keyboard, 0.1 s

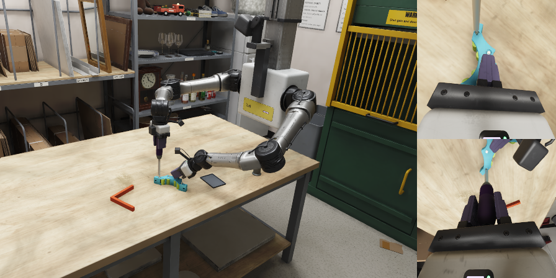R -179 625 1375, 0 100 1, 59 0 -81, 30. L -105 778 1381, -76 61 22, 27 0 96, 0. Base. Camera 834, 3 39 92, 100 -7 0

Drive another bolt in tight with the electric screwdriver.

R> d1 x30
